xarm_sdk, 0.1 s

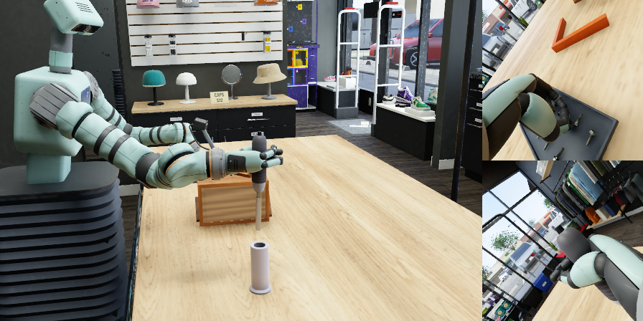R 581 -605 304, 88 48 5, 48 -88 -5, 0, tips 11 44 98, 17 27 97, 5 36 64. L 488 172 0, -3 -5 -100, -87 50 0, 0, tips 14 -33 90, 16 -45 91, 6 -36 59. Base. Camera 354 -1507 543, 16 95 -27, 99 -17 -3
right.set_servo_cartesian([581.1, -605.0, 303.7, -42.9, -86.0, -108.4])
right.set_gripper_position(0)
right.move_thumb(10.6, 44.3, 98.3)
right.move_index(17.1, 26.8, 96.8)
right.move_middle(5.0, 36.0, 64.0)
left.set_servo_cartesian([488.2, 172.2, 0.3, 179.9, -3.2, -119.9])
left.set_gripper_position(0)
left.move_thumb(14.0, -33.4, 89.6)
left.move_index(15.8, -44.5, 91.4)
left.move_middle(5.6, -36.5, 58.6)
base.move(0.0, 0.0, 0.0)

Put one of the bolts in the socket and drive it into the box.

right.set_servo_cartesian([580.8, -604.9, 304.3, -45.5, -86.2, -105.7])
right.move_thumb(18.7, 58.5, 92.0)
right.move_index(19.1, 16.2, 89.1)
right.move_middle(5.2, 35.9, 61.7)
left.set_servo_cartesian([488.2, 172.3, -0.2, 179.9, -3.2, -119.9])
left.move_thumb(13.8, -34.4, 89.0)
left.move_index(15.6, -44.1, 90.9)
left.move_middle(5.5, -36.4, 58.4)
base.move(0.0, 0.2, 0.0)
